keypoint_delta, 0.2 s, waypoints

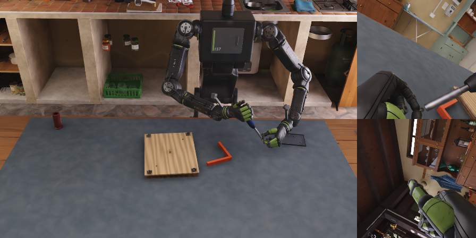R 362 905 1431, 87 -50 -1, -9 -14 -99, 0, tips 65 95 80, 22 42 66, 5 42 71, -12 39 72, -29 44 70. L 419 1126 1437, -94 33 -5, -6 0 100, 0, tips 18 -39 106, 19 -52 108, 7 -43 72, -10 -41 64, -22 -39 57. Base. Camera 1201, 1 57 82, 100 -1 0

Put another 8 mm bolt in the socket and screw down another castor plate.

R500499500500501500500501500t499500499i500500497m500501495r501501496l500500498 L501497501t500499500i500500499m500500500r500500500l501500500 B500500500
